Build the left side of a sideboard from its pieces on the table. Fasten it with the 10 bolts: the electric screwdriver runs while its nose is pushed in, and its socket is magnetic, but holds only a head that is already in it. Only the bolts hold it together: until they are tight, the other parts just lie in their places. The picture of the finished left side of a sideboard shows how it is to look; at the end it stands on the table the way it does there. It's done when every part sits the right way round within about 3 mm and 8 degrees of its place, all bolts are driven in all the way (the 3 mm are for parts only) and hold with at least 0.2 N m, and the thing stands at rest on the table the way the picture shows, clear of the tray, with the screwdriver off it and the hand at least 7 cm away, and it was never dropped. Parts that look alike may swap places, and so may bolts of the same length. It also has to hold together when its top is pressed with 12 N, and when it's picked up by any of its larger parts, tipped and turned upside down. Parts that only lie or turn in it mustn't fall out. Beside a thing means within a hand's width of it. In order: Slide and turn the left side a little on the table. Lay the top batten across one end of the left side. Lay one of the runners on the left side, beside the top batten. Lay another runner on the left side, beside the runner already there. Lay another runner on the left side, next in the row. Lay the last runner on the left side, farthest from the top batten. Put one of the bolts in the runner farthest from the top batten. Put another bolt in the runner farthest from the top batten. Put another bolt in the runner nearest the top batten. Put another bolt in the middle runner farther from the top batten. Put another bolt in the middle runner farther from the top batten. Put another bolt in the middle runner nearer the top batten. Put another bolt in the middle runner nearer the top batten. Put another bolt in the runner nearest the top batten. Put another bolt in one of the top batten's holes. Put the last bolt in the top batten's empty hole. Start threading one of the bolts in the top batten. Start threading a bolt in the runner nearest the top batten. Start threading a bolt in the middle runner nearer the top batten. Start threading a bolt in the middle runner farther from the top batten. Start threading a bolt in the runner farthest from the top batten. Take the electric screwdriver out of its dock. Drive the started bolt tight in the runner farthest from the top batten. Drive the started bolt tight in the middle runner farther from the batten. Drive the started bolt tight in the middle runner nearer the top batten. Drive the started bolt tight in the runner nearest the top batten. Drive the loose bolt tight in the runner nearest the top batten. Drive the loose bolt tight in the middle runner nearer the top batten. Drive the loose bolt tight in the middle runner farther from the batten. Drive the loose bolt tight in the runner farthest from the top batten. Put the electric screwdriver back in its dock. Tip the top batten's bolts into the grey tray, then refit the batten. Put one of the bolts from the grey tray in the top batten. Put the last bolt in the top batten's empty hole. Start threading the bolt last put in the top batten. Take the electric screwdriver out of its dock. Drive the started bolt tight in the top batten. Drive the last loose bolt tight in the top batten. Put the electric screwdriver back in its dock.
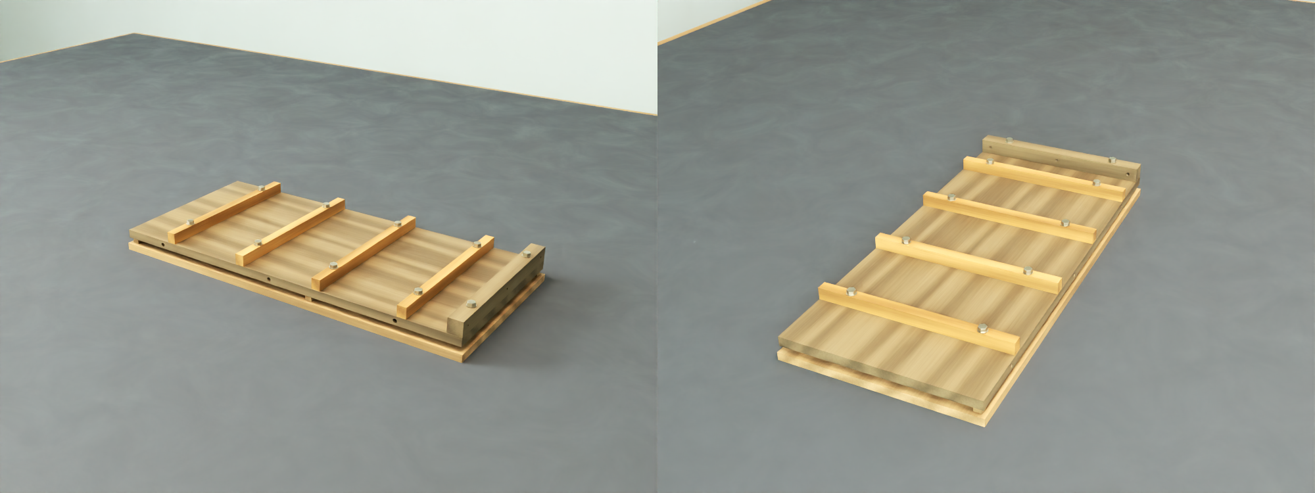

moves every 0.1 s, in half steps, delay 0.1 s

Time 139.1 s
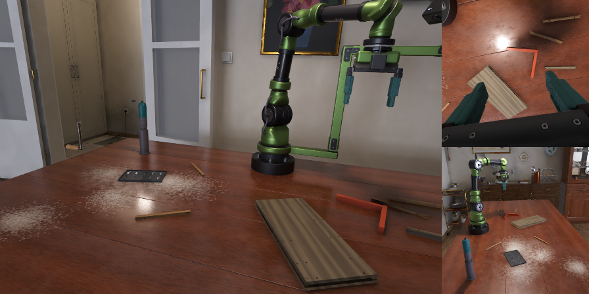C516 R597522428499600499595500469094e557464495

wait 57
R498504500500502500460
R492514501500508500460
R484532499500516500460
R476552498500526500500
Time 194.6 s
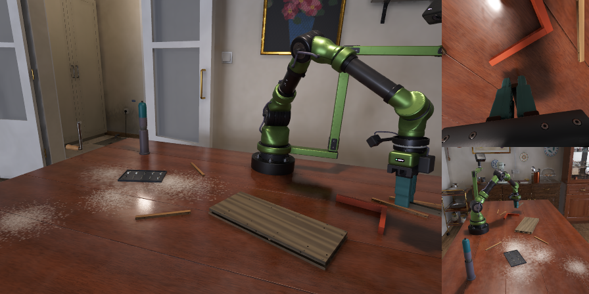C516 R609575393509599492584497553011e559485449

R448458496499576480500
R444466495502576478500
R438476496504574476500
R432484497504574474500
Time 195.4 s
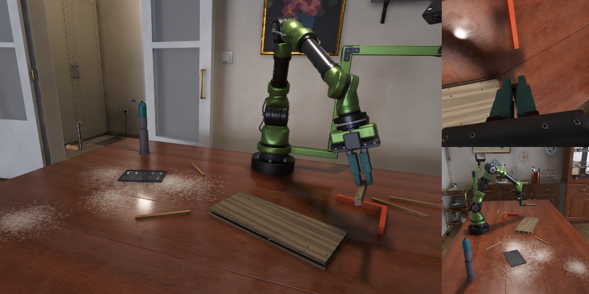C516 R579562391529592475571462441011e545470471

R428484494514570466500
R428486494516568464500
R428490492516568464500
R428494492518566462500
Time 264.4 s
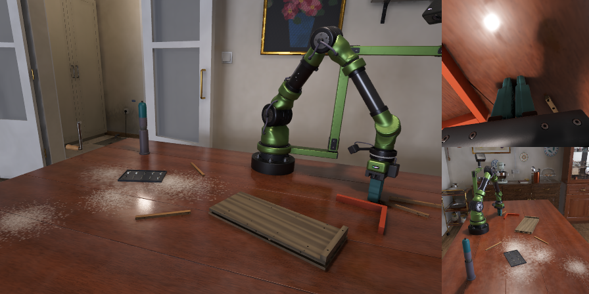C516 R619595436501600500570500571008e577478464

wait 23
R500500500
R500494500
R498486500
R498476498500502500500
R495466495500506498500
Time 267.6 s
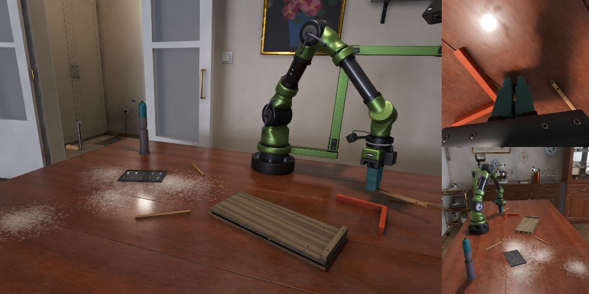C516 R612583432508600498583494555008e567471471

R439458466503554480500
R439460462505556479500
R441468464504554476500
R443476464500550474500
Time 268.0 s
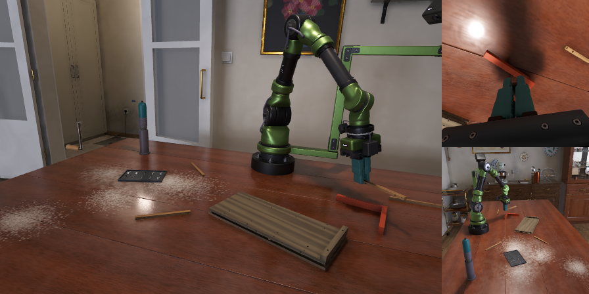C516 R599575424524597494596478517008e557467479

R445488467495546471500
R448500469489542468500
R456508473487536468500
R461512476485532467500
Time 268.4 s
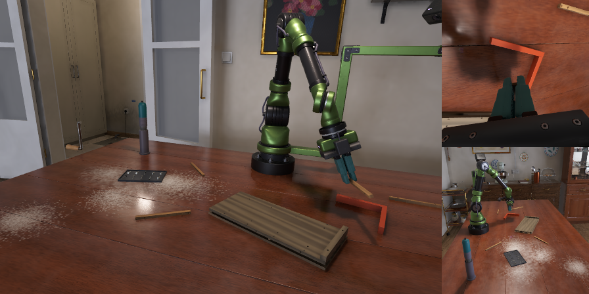C516 R587574418542588478589455489008e551466482

R465516478485530467500
R465516480485528465500e444514469
R465516480486528461500
R459516475487528455500
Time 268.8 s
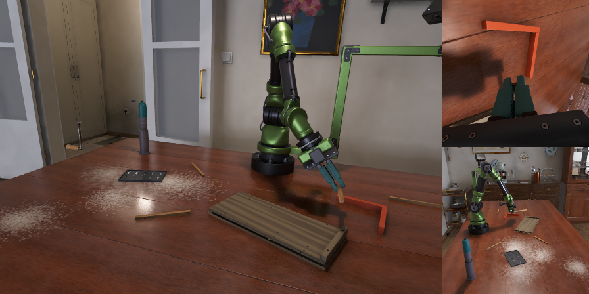C516 R580577414556574462572434478008e543468478

R454518470487528453500
R458520473489524458500
R467522480490518464500
R478526488494512475500
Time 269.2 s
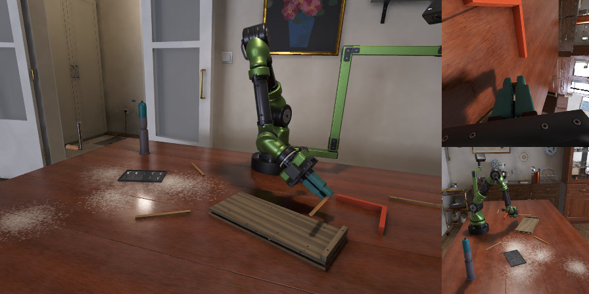C516 R571582408568546443538411474008e520482464

R487528494496506485500
R494526499
R500524500
R502516498
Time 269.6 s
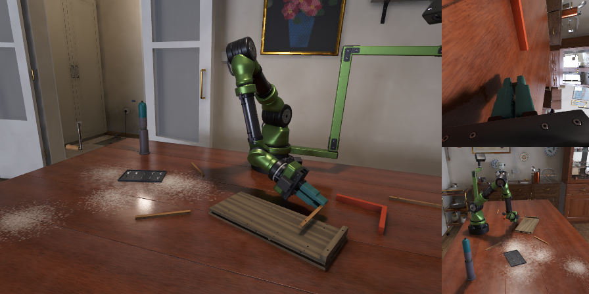C516 R569588407569540440531408474009e513490459

R500510500
hold
hold
hold
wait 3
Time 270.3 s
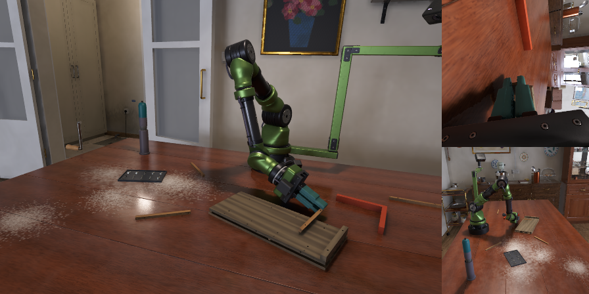C516 R569589407569541440531409474009e512491458

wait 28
R500502498
R500504498
R500504500
R500504502
hold
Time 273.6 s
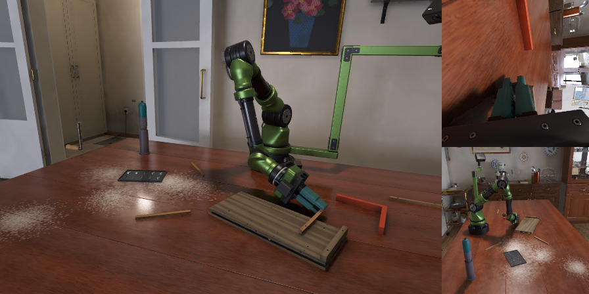C516 R569590407569541440531409474009e512492457

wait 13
R500500500500500500510
hold
hold
hold
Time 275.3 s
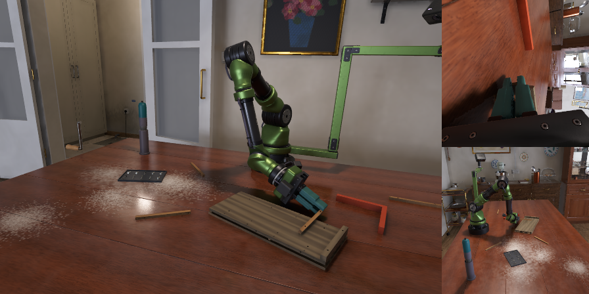C516 R569590407569541440531409474019e512492457

hold
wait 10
R500500500502500500500
R500500500505500505500
R500502500510500514500
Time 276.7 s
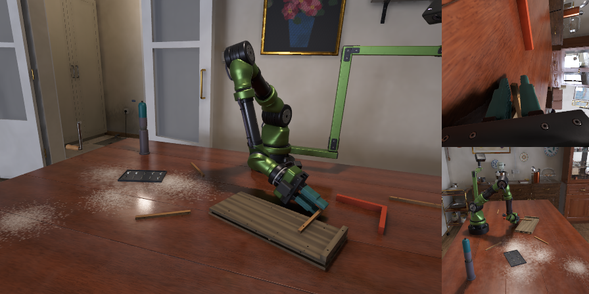C516 R569590407569542441532409473019e513491458

R500502500519500523500
R500504500527500531505
R500504500535500536500
R500502502534500538500
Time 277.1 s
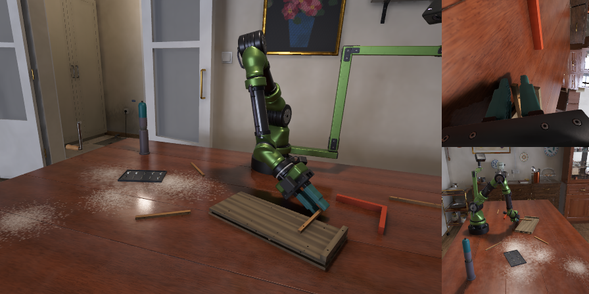C516 R569591407559563450548423459019e528479462

R500502502529500535500
R498502500525502530500e567476511
R498500500526502528500
R500498500526502528500
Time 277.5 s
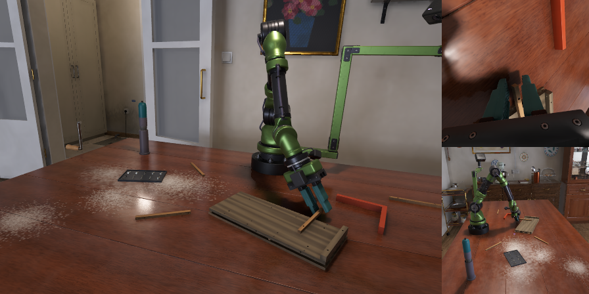C516 R569591407540585466566448445024e543474465

R498498502526502528500
R500498502526500528500
R496496499529500533500
R489492492529500535500
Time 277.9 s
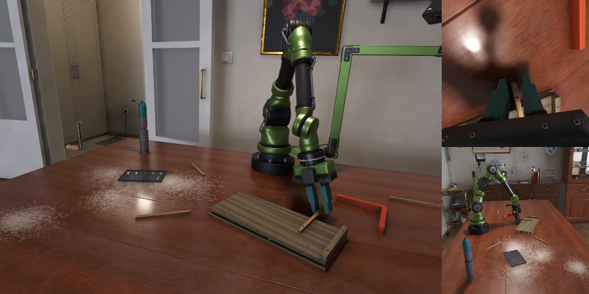C516 R569590407522596481573471438024e557473465

R479490480524500528500
R470494471515502519500
R465500464507500509500
R469506465
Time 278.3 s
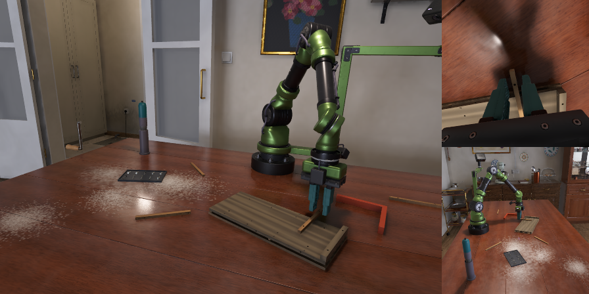C516 R563589402500600499576499435024e568478458

R478508474500500500500
R486508484
R493506493
R498504498
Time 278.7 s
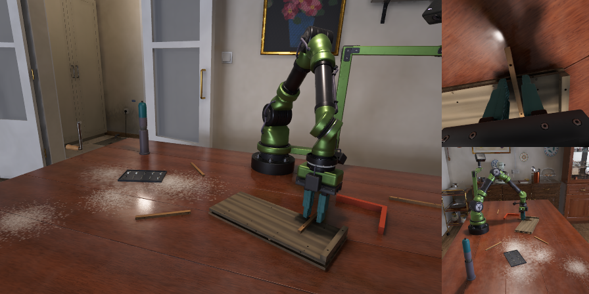C516 R559590397500600499576500435024e566481455

hold
hold
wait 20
R500500500500500500496
hold
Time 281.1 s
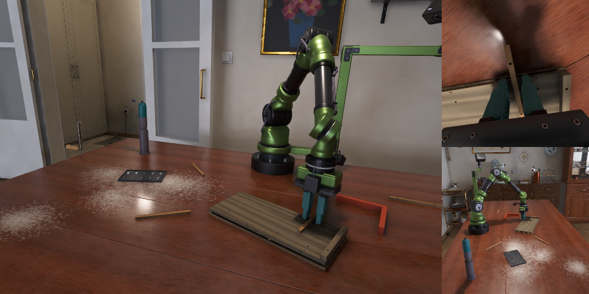C516 R559591397500600499576499435024e566481455

hold
R500500500500500500496
hold
R500500500500500500496
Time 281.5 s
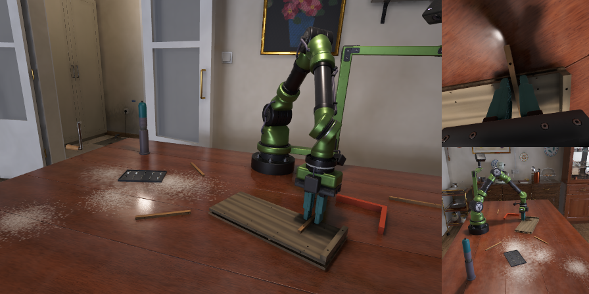C516 R559591397500600499576499435017e566481455

hold
R500500500500500500497
hold
R500500500500500500497
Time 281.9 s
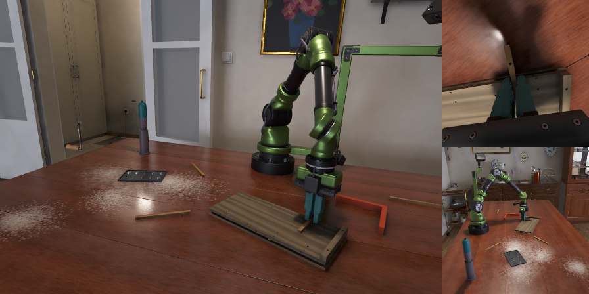C516 R559591397500600499576499435010e566481455

hold
hold
hold
R500500500500500500497
hold
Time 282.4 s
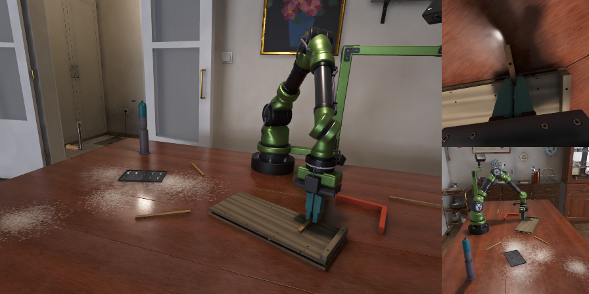C516 R559591397500600499576499435006e566481455

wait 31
R500498500
R500494500
R501488496
R500478486
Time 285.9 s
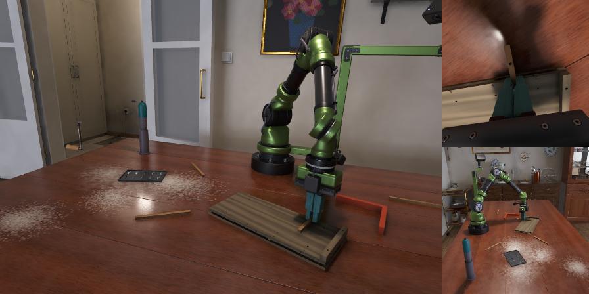C516 R559590397500600499576499435006e566480455

R496474473
R493478456
R493488444
R493502446
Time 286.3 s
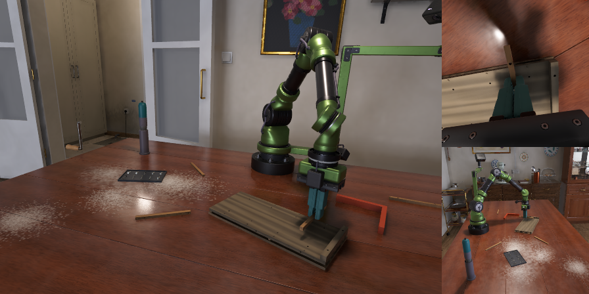C516 R558585389500600499576499435006e566483452

R493514456
R496518473
R498518489
R501514496
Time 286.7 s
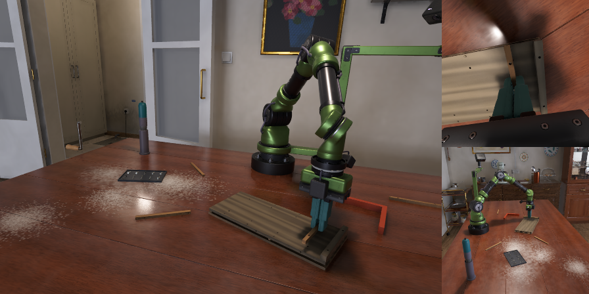C516 R557588381500600499576500435006e565488446

R500510500
R500504500
hold
hold
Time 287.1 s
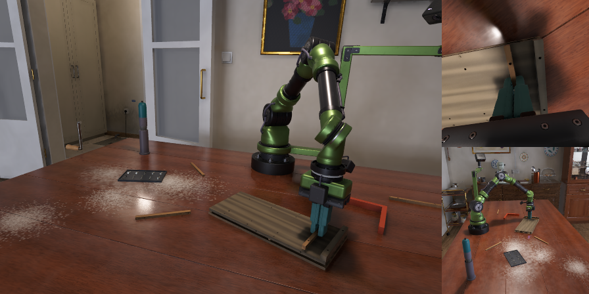C516 R557589381500600499576499435006e565489446

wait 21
R500502500
hold
R500504500
R500504500
R500504500
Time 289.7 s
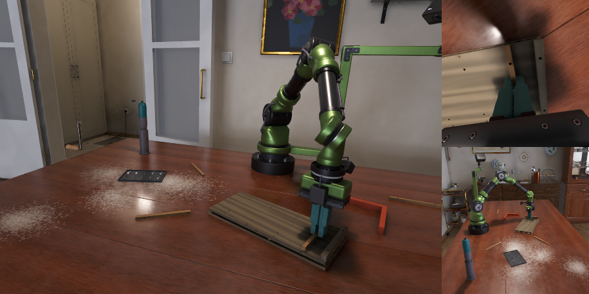C516 R557590381500600499576499435006e565489446

R500504500
R500504500
hold
R500504500
hold
R500506500
R500500500
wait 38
R500500500500500500513
hold
hold
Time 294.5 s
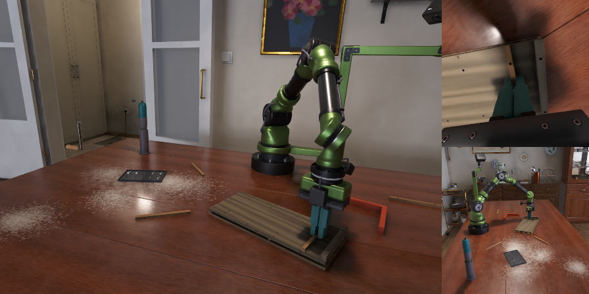C516 R557591381500600499576499435006e565489445

hold
hold
hold
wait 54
R500496500
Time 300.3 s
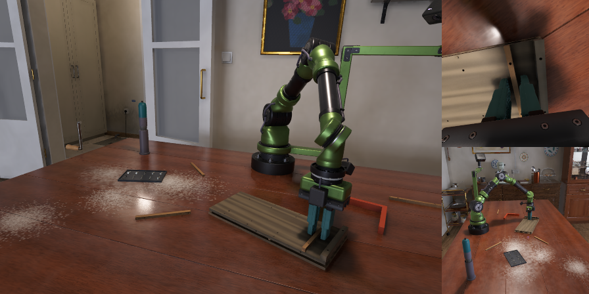C516 R557591381500600499576499435019e565489445

R500492500
R504484503500498500500
R511476506500494500504
R526472514500484500500
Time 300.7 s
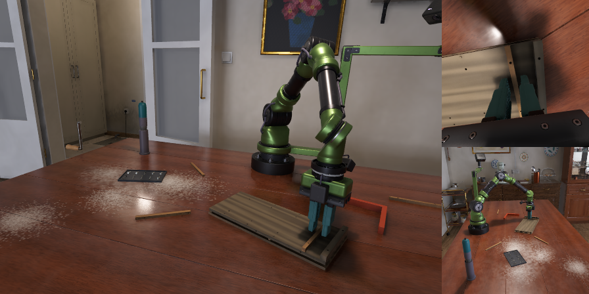C516 R558587382500600499577499437019e566487447

R545472525500472500500
R563476537500462500500
R578482545500454500500
R587484551500448500500
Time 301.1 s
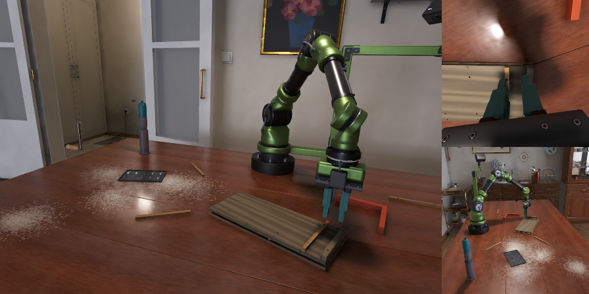C516 R569582388500600499590499456023e567483453

R591482553502446500500
R590482555502448500500
R591482553500448500500
R589486551500446500500
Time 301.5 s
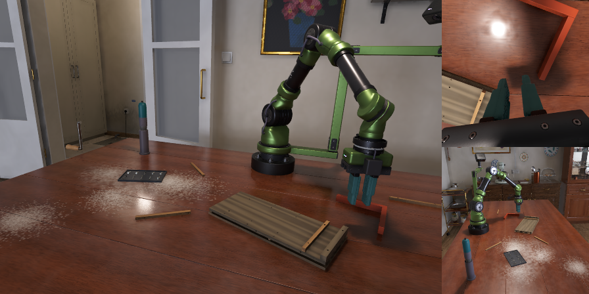C516 R591578401500600499600500500023e572477463

R585492550500446500500
R585498550502448500500
R589506551502448500500
R591512551500446498500e520506501
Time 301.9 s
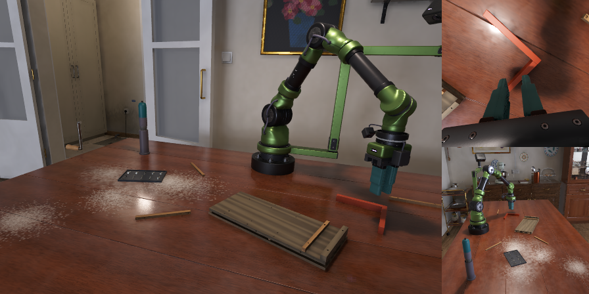C516 R610577412500600500591500540023e576476467

R589516551500446498500e514510490
R587518551500448500500
R589518551500448500500e525520484
R589516551500448500500e524524480
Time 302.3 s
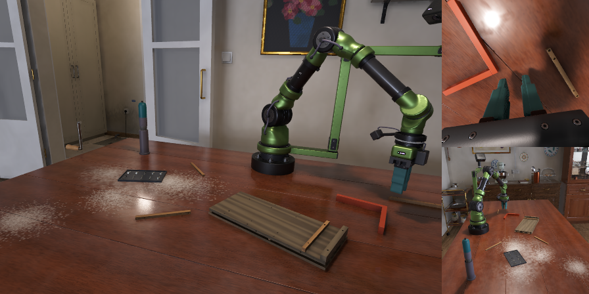C516 R631581424500600500567500574023e581479465

R582514546500452500500e522526477
R569516539500460498500
R550518530500470498500e517524481
R529516519500480500500
